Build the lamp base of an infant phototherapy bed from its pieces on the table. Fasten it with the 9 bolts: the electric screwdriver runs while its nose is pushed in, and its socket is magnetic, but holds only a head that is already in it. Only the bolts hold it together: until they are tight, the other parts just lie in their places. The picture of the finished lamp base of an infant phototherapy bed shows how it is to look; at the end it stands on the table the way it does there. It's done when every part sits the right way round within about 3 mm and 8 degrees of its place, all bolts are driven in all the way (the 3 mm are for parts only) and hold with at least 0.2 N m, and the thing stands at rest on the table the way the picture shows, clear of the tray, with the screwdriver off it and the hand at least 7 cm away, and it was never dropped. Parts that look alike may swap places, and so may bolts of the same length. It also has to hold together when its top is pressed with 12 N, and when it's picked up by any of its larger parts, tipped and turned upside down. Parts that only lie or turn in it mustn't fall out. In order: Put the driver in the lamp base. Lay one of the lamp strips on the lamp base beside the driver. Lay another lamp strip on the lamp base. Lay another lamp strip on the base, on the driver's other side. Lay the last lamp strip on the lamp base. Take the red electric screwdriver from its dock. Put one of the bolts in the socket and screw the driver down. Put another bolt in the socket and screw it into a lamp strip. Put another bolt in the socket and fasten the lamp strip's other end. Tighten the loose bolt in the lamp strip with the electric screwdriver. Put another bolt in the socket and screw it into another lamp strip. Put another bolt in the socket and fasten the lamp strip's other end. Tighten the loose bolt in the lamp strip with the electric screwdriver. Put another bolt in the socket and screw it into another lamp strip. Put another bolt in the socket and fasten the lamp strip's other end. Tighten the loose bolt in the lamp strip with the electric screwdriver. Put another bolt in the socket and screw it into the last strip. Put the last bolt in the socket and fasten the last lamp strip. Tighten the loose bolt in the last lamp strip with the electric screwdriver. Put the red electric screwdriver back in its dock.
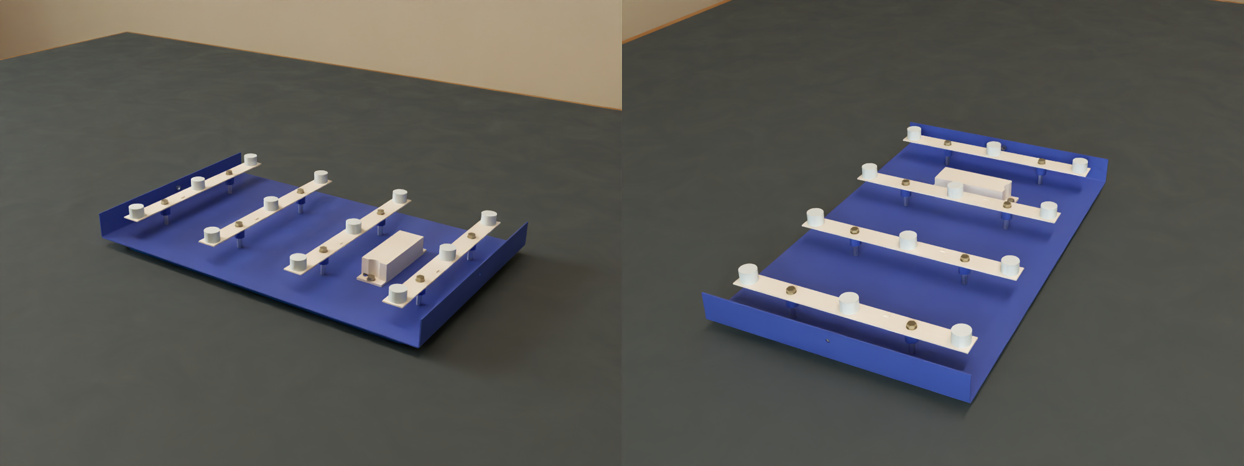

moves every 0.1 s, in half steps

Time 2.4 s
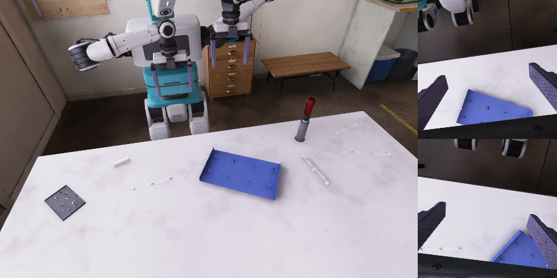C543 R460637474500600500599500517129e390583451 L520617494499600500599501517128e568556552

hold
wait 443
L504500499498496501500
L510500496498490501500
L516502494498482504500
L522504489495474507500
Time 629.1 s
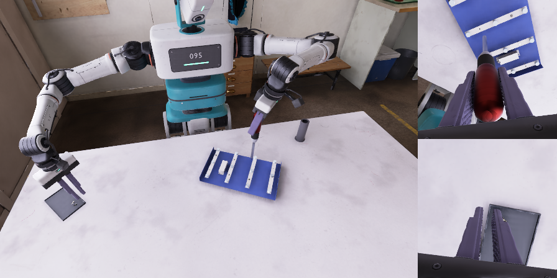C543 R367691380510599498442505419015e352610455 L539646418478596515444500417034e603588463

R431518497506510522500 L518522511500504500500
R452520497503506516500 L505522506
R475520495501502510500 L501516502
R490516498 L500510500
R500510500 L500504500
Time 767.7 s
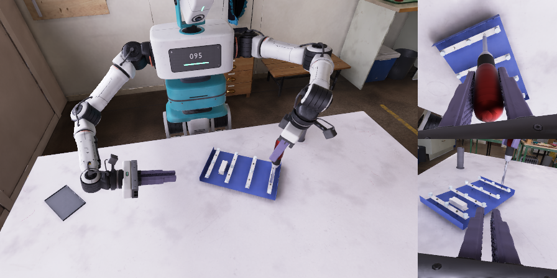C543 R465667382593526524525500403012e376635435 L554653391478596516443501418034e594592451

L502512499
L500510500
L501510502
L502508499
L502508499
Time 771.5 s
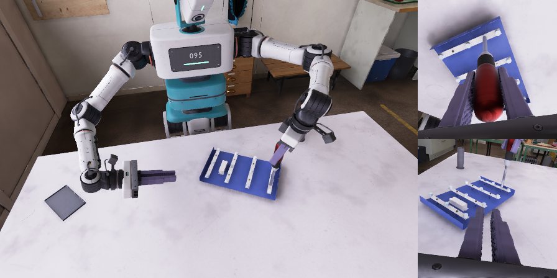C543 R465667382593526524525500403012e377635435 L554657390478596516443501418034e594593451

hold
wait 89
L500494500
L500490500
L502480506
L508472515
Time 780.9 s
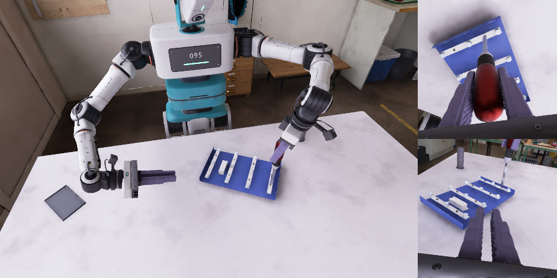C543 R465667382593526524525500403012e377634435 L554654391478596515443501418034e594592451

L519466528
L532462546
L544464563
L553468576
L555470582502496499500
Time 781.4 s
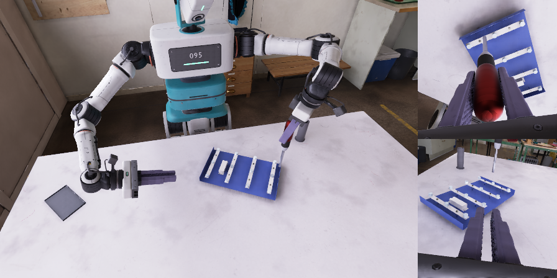C543 R465667382593526524525500403012e377635435 L565645407479597515444500417034e605590465

L557472580502492499500
L557474578502484499500
L557476578502476496500
L554476577502470496500
L554476577502466496500
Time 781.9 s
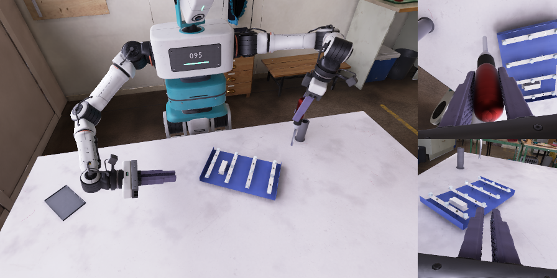C543 R465667382593526524525500403012e377635435 L581638429479597510463501407034e616591490

L549476571502462496500
L541476560502458496500
L534478548502454499500
L527482537500450500500
L523488533500448500500
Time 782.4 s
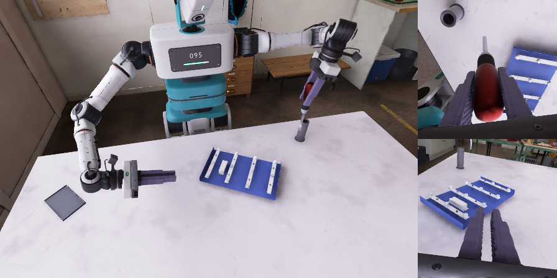C543 R465667382593526524525500403012e377635435 L591633444478598500506501400034e618595511

L525488529498448501500
L524486527500448503500
L524486527500446503500e494524542
L522486526498446501500
L524486524498448501500
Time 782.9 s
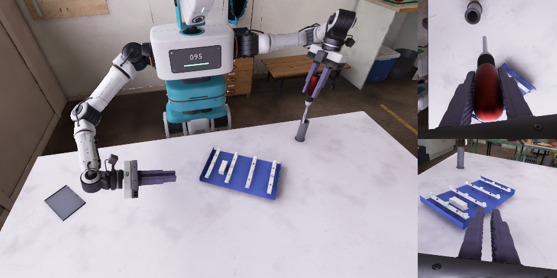C543 R465666382593526524525500403012e376635435 L597629451480597487555500417034e616601524

L525486526498448501500
L524488527498448501500e489520536
L524490527498448501500
L522492526500450503500e486504542
L520498523500456503500
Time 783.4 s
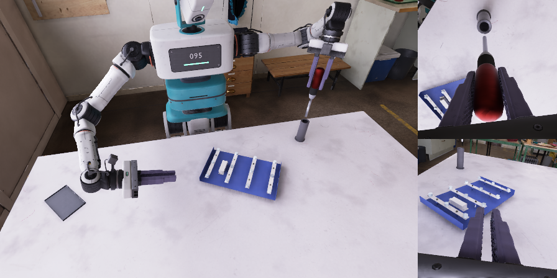C543 R465666382593526524525500403012e376635435 L603627459487597477588501453034e613605535

L513506518500468500500e485494540
Re497502500 L511510512500480500500
L507512508500490500500e490492525
L503508503500496500500
hold
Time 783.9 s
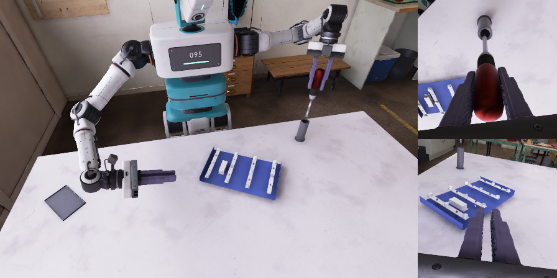C543 R465666382593526524525500403012e377634434 L605630461490596476594501466034e609603542

hold
hold
L500498500
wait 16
L500500500
L500504500
L501514502e492492515
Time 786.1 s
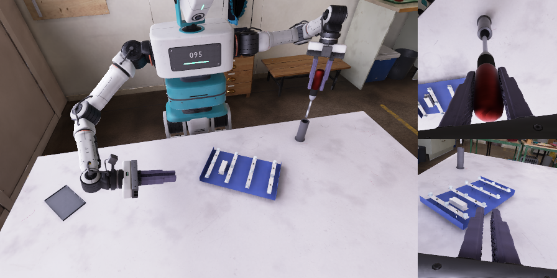C543 R465667382593526524525500403012e377634434 L605631461490596476594501466034e609603543

Re500500500 L501524502e488484523
L498536501e485480529
Re497504500 L498546501
L503556500e486492523
Re497504500 L503568500
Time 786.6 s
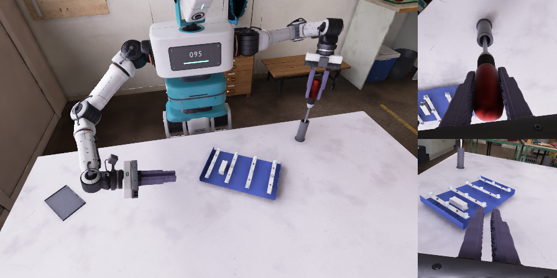C543 R465667382593526524525500403012e377633434 L606641461490596476594501466034e606600549

L500566500e489494518
L499560498
L500550500
L501542502
L501530502
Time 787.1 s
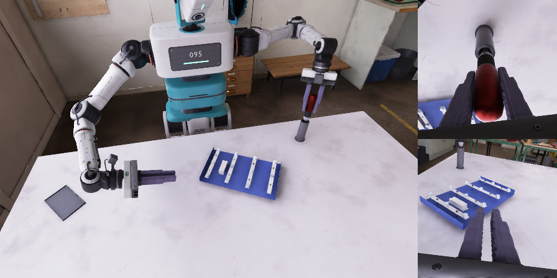C543 R465666382593526524525500403012e377633434 L606659461490596476594501466034e604599552

L500520500
L500512500
L500506500
L501504502
L501502502
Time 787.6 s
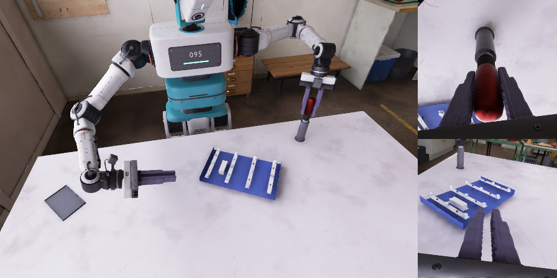C543 R465667382593526524525500403012e377633434 L606663461490596476594501466034e604598552

hold
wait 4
L501502502502500499536
hold
hold
hold
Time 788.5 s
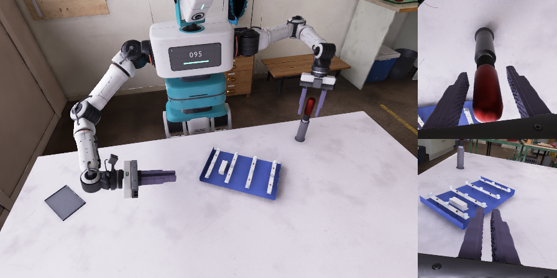C543 R465667382593526524525500403012e377633434 L606663461490597476594501466070e604598552

L500500500
hold
L500496503
L504490510
L508480522e484510522
Re500502500 L514468538
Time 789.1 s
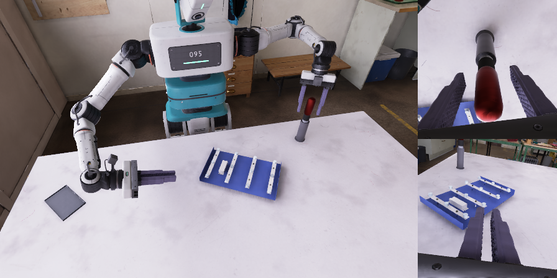C543 R465666382593526524525500403012e377633434 L607661464490597476594501466070e602599554

L518460551e469504538
Re497506500 L519456555500500500500
L518460548e472494532
L512474535
L507482520
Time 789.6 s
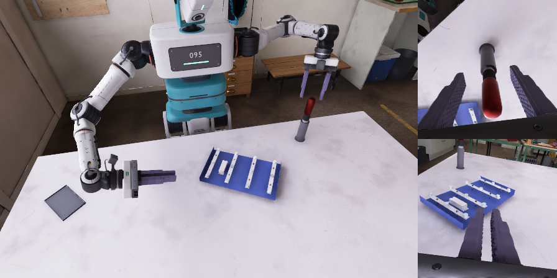C543 R465666382593526524525500403012e377634434 L611650477491596475594500466070e594600563

hold
L501500502
hold
L500500500
hold
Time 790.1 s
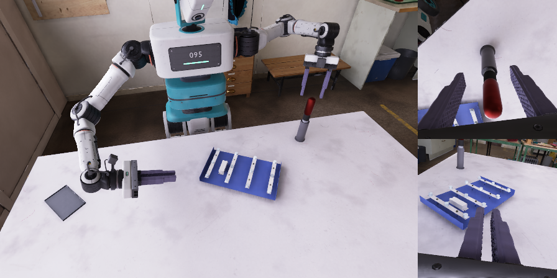C543 R465667382593526524525500403012e377634434 L612649478490596475594501466070e594600563

hold
hold
hold
hold
hold
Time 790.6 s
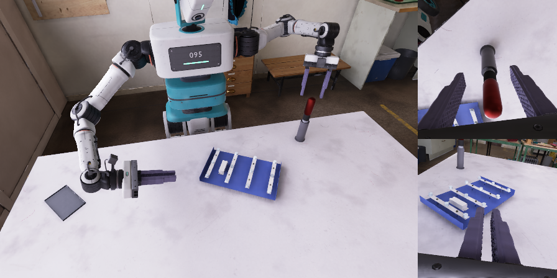C543 R465667382593526524525500403012e377634434 L612649478490596476594501466070e594600563

done
